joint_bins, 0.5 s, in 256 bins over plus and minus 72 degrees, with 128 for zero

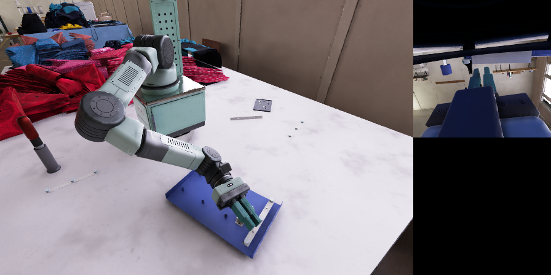R joints 50 97 49 112 -24 -70 117, 580 -54 67, 98 -2 -22, 1 100 -8, 11. Camera 772 -308 553, -69 44 -58, 56 83 -3

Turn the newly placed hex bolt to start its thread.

113 96 118 135 164 143 90 30
